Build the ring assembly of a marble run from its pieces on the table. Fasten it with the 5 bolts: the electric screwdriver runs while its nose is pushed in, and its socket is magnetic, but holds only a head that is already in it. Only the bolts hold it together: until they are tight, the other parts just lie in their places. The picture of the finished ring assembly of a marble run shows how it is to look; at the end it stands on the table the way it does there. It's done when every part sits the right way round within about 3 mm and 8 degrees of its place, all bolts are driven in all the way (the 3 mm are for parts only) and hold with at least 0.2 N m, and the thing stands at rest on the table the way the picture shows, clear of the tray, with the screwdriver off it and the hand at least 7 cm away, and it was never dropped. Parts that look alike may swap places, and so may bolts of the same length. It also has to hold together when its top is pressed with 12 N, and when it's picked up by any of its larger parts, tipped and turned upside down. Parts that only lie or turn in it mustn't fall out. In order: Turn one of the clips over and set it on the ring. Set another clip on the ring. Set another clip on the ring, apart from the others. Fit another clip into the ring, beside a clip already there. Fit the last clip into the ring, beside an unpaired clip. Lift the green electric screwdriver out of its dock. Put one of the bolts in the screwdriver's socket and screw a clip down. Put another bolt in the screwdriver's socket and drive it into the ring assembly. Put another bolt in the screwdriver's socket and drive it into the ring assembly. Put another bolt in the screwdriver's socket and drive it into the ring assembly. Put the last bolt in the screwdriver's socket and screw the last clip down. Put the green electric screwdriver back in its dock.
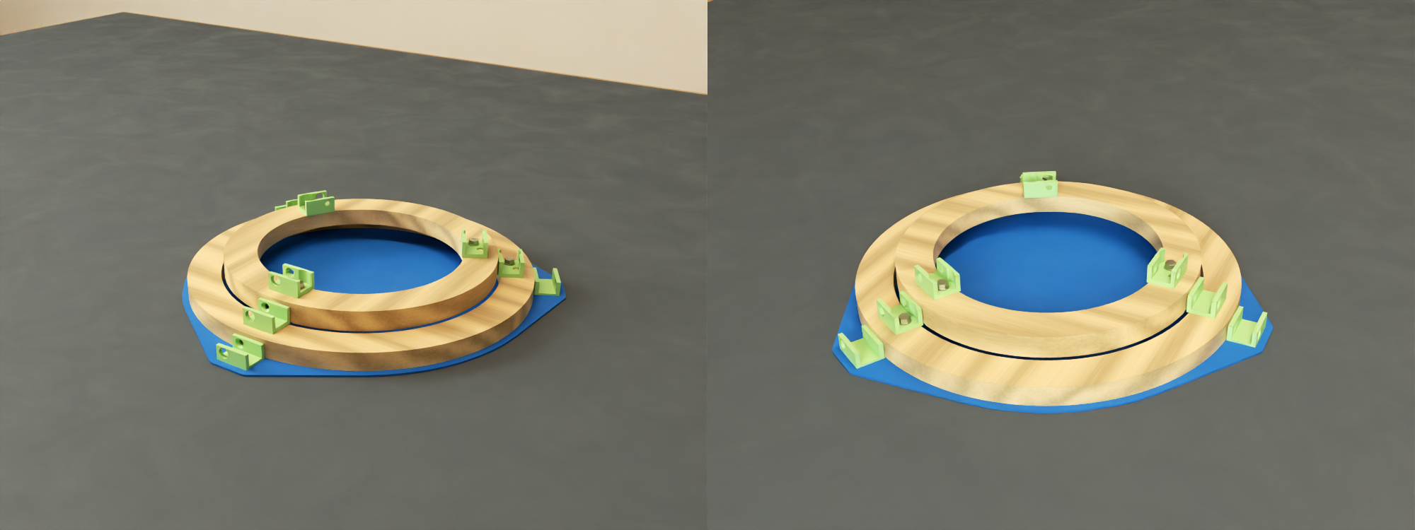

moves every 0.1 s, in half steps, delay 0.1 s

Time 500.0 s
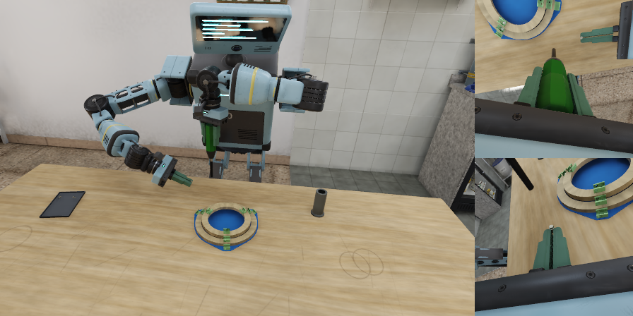C528 R466646470591540489482515403002e363600528 L480604469500600501415499553034e556557462

R571496502471490490500
R558498500483494494500
R543500498492498498500
R525502499497500499500
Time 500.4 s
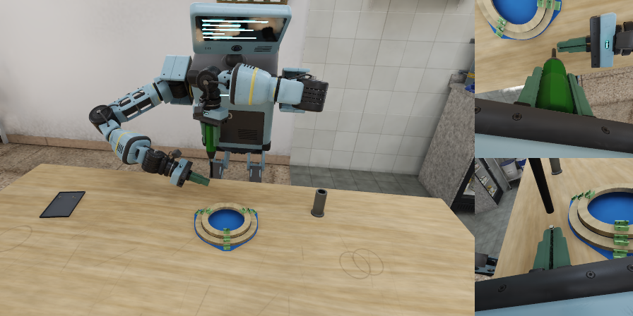C528 R479645471593534489488501401002e368606522 L480604469500600501415499553034e556557462

R513500499
hold
hold
hold
R500500500
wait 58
L501502502
